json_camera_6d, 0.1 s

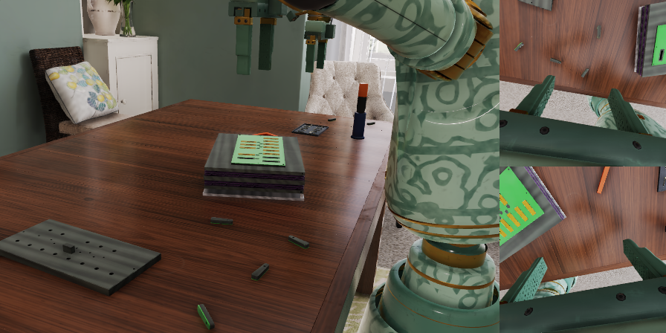R 183 -280 1288, -4 95 31, 37 -27 89, 110. L 8 -165 744, -4 95 31, 40 -27 88, 77. Base. Camera 391, 4 -95 -31
{"right": {"position": [0.183, -0.280, 1.288], "rotation": [-0.928, -0.150, 0.341, 0.371, -0.273, 0.888], "gripper": 0.110}, "left": {"position": [0.008, -0.165, 0.744], "rotation": [-0.916, -0.158, 0.368, 0.398, -0.270, 0.876], "gripper": 0.077}, "base": [0.000, 0.000, 0.000]}

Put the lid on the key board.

{"right": {"position": [0.182, -0.280, 1.288], "rotation": [-0.928, -0.149, 0.341, 0.370, -0.273, 0.888], "gripper": 0.110}, "left": {"position": [-0.007, -0.153, 0.743], "rotation": [-0.841, -0.199, 0.504, 0.540, -0.241, 0.806], "gripper": 0.048}, "base": [0.000, 0.000, 0.000]}
